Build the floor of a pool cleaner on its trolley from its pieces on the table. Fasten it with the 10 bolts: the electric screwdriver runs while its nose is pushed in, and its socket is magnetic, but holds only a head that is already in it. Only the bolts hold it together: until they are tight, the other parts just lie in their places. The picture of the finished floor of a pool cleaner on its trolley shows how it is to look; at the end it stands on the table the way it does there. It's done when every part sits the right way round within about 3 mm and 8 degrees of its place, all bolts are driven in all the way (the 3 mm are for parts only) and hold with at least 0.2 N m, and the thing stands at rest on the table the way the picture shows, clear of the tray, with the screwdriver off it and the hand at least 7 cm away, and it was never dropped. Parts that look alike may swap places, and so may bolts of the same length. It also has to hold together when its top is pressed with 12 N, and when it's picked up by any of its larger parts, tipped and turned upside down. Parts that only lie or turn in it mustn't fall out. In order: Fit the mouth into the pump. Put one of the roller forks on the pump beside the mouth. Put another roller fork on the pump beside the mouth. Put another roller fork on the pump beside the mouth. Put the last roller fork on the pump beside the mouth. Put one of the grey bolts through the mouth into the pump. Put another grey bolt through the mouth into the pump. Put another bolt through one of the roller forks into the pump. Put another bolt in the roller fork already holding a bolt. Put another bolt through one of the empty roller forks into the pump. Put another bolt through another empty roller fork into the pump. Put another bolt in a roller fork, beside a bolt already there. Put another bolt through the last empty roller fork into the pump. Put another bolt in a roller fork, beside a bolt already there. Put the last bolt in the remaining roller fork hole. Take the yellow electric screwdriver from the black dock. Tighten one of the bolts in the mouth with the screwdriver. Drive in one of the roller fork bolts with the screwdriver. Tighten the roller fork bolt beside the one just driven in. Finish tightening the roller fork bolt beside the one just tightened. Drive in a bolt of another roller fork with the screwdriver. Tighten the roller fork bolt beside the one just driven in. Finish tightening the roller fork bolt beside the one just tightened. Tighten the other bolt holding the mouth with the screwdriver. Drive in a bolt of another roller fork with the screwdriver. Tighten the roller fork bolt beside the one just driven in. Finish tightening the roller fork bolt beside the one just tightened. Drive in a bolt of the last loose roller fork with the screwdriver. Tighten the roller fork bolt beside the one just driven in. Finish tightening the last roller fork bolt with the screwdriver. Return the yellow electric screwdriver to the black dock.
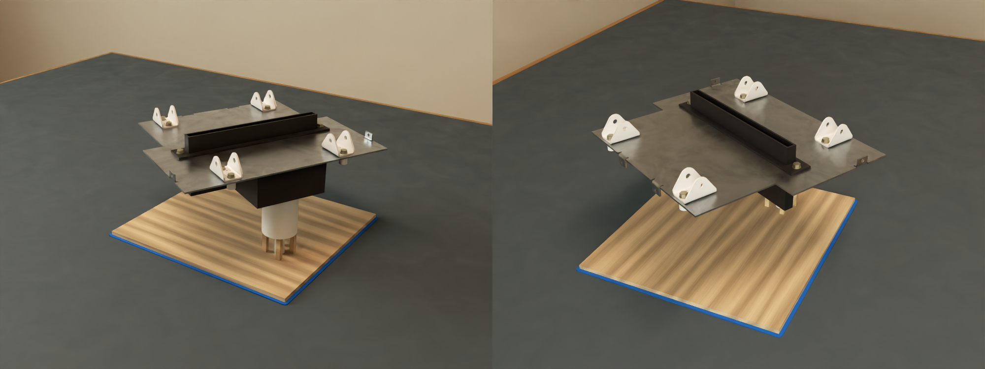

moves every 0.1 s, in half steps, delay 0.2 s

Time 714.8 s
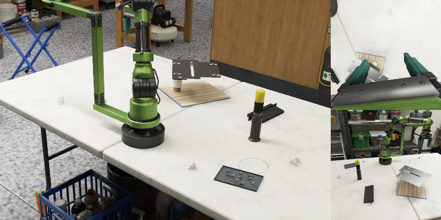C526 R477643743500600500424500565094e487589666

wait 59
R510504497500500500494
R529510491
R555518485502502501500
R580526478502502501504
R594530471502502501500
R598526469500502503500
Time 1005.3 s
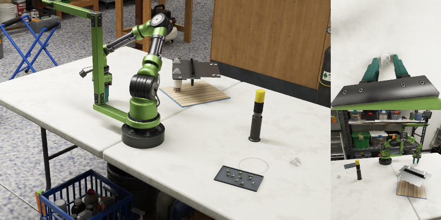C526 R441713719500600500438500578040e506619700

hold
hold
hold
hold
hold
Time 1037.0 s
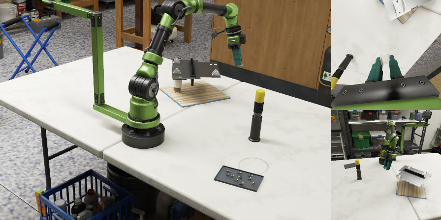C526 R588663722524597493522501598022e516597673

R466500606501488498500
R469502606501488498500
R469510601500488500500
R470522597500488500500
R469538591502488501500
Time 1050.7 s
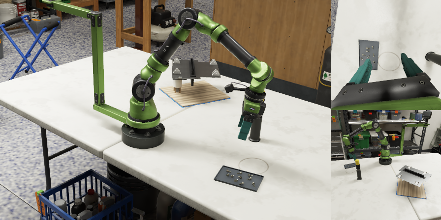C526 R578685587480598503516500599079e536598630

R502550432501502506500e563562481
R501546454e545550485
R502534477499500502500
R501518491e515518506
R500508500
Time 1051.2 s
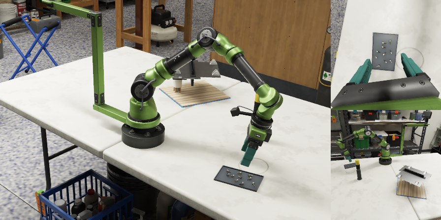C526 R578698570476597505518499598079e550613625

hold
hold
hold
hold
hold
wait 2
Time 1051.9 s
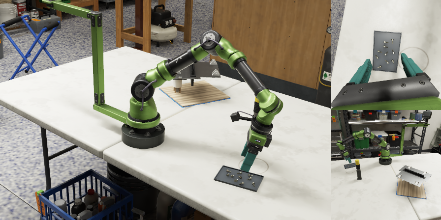C526 R579699569475597505518500598079e551614626

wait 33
R501500498500496497460
R503502492498488489460
R502506487498478479460e489484509
R503510482498470472460
R504510481499464467460e480476498
R504512481500462466472e481482492
R504514483503462465500e484488484
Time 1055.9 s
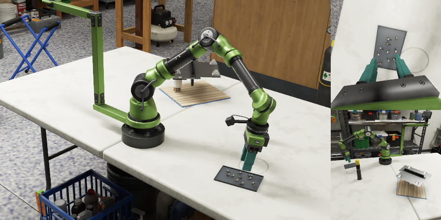C526 R579701566492600501500499600039e547609626

R503516485506464465500e487494473
R504520488507468470500e495504472
R503530492504480481500e510516480
R502532497501490491500e517522490
R498524499
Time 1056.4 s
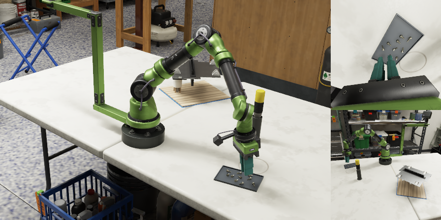C526 R581706562521597508468500595013e546609620

R500514500500498500500e512512501
R500506500
hold
hold
hold
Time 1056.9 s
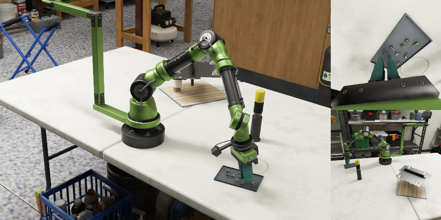C526 R580710562522597508466500594013e548612620

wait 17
R500502500
R502508501501498498500e506508499
R500516503502496497500
R500516503501496496500e511514498
R500512500
R500506500
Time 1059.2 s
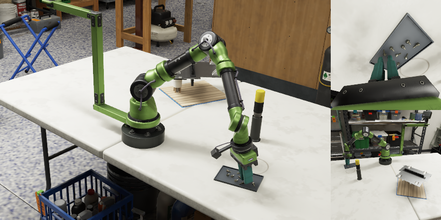C526 R580713563524597510464500593013e550614619

hold
hold
R500500500500500500487
hold
hold
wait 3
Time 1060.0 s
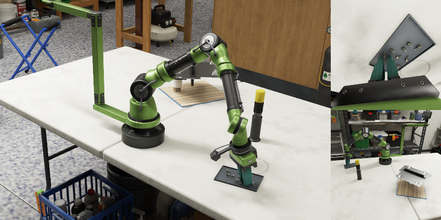C526 R580713563524597509463500593009e550614620

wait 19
R500484500e505502511
R500462503
R500442520502494501500
R499430543504490501500
R493426564504486501500e459448547
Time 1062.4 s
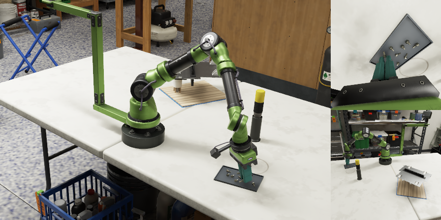C526 R580706564524597510462500593006e549611623

R491428577507482500500
R490436586507480500500
R491446592507482500500
R490458596507482500500
R489472601507482500500e439464540
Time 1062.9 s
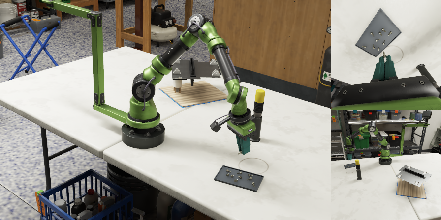C526 R578688585522596518449496586006e534597636

R489484608507482500500
R489494612507480500500
R487498611507480500500
R486500613507482497500
R487500614507484497500
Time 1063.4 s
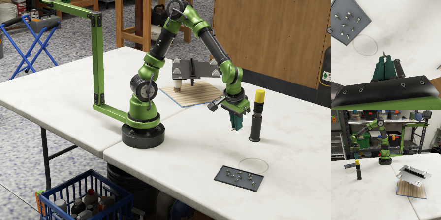C526 R575684613518595527435491575006e516588643

R487500614507482497500
R487498614507482497500
R487498614507482497500
R487498614510482497500
R487498614510482497500
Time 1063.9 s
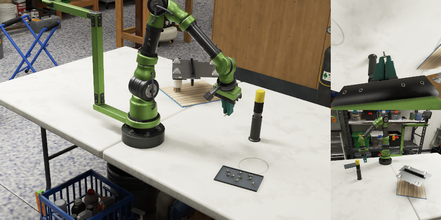C526 R571684640516593534424490565006e501584639

R487496611508484496500
R484494612508484496500
R483488610508482496500
R481482609508482496500
R479474608508484496500
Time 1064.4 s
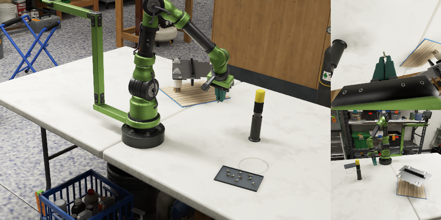C526 R567683671513590542415488551006e498584638

R477472604508484496500
R477470604509484494500
R477468604509484494500
R477470604509484494500
R477472604509484494500
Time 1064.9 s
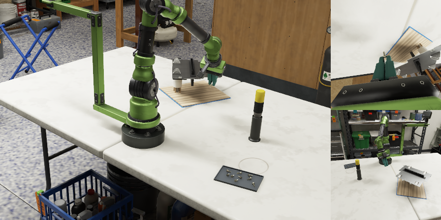C526 R561676699510586550407489536006e497584641

R477472604507484493500
R474470605509484491500
R474472605510484493500
R476472606509484494500e501508550
R476480606509484494500
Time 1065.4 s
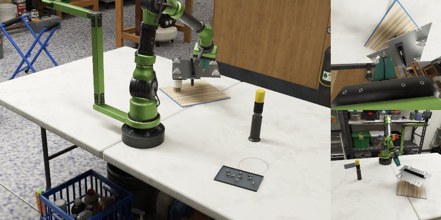C526 R553668727507581558403493521006e498585650

R476492606510486493500
R477504604510486493500
R478514603510486493500
R483526582509488494500
R489532556506492495500
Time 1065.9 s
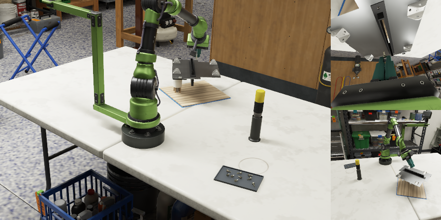C526 R546666758502576565400498505006e500590666

R495530528
R499524509
R500514500
R501506498
hold
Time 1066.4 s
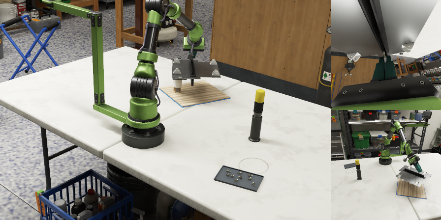C526 R544673766501574567400500502006e502593673

hold
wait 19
R500502500
R500506500503504500500
R500508500503506500500
R500508500
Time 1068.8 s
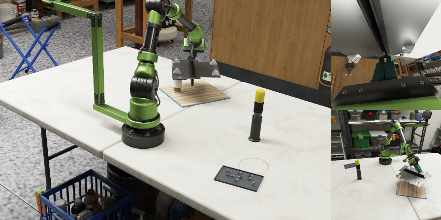C526 R544674766502573568400500503006e502593673

R498506499500502500500
hold
R499500502500500500514
R500500500500500500507
R500500500
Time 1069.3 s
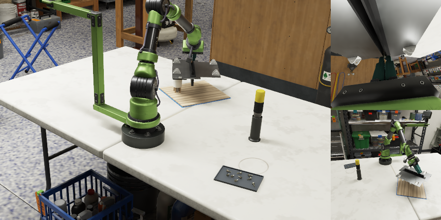C526 R544675766504573568400500505006e502593673

hold
hold
hold
R500498500494498501500
R500496500483498503500
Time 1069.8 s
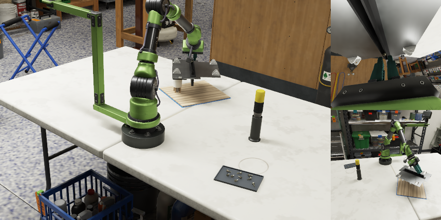C526 R544675766504573568400500505013e502593673

R500498500469498502500
R500502500457496501500
R501502498453496501500
R501502496453498501500
R501500496462500502500
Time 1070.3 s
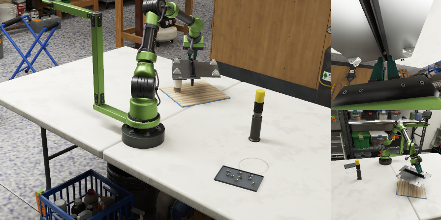C526 R544675766501592540400500502013e498598682

R501500496476500500500
R501500498490500500500e497514518
R500502500497498500500
hold
hold
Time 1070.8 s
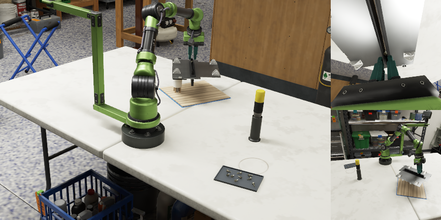C526 R544675765501597526400500502013e498604689

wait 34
R500500500500502500500
R500500500500514500500
R503502500500526500500
R503502500500534500500
R503502500500536500500
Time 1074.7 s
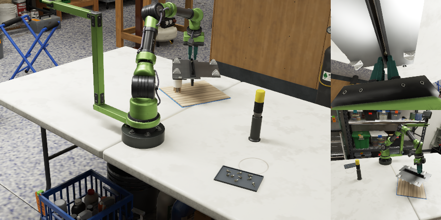C526 R544675765503597525401500511013e496604689

R503502500500536500500
R503504500500534500500
R503506500500524500500
R501508498500512500500
R501506498
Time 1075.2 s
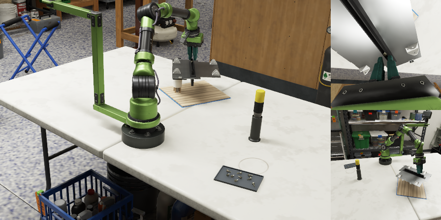C526 R545676765510597523408500540013e492605691

R500504500500502500500
hold
hold
hold
hold
